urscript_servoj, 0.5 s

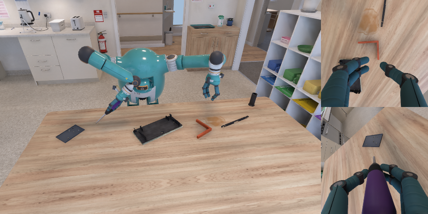R joints 146 49 -115 122 100 -100 -61, 424 -220 924, 13 -71 -70, -84 29 -45, 24, tips 0 -20 144, 12 21 146, -12 21 146. L joints 109 86 -55 87 -80 111 54, 522 379 1022, 0 0 -100, 91 40 0, 24, tips 0 21 145, 12 -20 147, -12 -20 147. Torso joints 378. Base. Camera 1442 -44 1586, -83 12 -55, 14 99 0
servoj([2.5519, 0.8542, -2.0070, 2.1217, 1.7493, -1.7535, -1.0630]) # right
rq_move(206) # right
set_thumb([0.000, -0.020, 0.144]) # right
set_index([0.012, 0.021, 0.146]) # right
set_middle([-0.012, 0.021, 0.146]) # right
servoj([1.8981, 1.4934, -0.9672, 1.5187, -1.3879, 1.9297, 0.9484]) # left
rq_move(207) # left
set_thumb([0.000, 0.021, 0.145]) # left
set_index([0.012, -0.020, 0.147]) # left
set_middle([-0.012, -0.020, 0.147]) # left
set_torso([0.378])
set_base([0.000, 0.000, 0.0000])

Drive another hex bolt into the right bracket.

servoj([2.6172, 0.8463, -1.7583, 2.2576, 1.8170, -1.6319, -1.1931]) # right
rq_move(236) # right
set_thumb([0.000, 0.007, 0.132]) # right
set_index([0.012, -0.002, 0.136]) # right
set_middle([-0.012, -0.004, 0.135]) # right
servoj([1.9021, 1.4947, -0.9653, 1.5186, -1.3874, 1.9329, 0.9493]) # left
rq_move(206) # left
set_thumb([0.000, 0.022, 0.145]) # left
set_index([0.012, -0.020, 0.146]) # left
set_middle([-0.012, -0.021, 0.147]) # left
set_torso([0.376])
